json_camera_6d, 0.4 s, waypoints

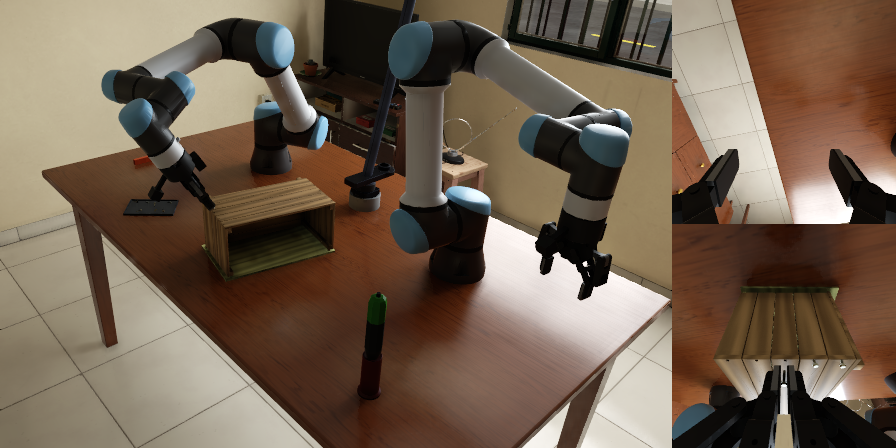R -322 -59 1456, 40 63 66, -51 -45 74, 6. L 429 106 1105, -4 87 50, -50 -45 74, 84. Camera 1638, 4 -87 -49
{"right": {"position": [-0.322, -0.059, 1.456], "rotation": [-0.763, 0.630, -0.142, -0.506, -0.448, 0.737], "gripper": 0.006}, "left": {"position": [0.429, 0.106, 1.105], "rotation": [-0.865, 0.217, -0.452, -0.499, -0.452, 0.739], "gripper": 0.084}}

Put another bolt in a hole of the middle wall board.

{"right": {"position": [-0.323, -0.057, 1.457], "rotation": [-0.763, 0.631, -0.140, -0.505, -0.448, 0.738], "gripper": 0.000}, "left": {"position": [0.429, 0.105, 1.105], "rotation": [-0.866, 0.220, -0.450, -0.499, -0.448, 0.742], "gripper": 0.084}}
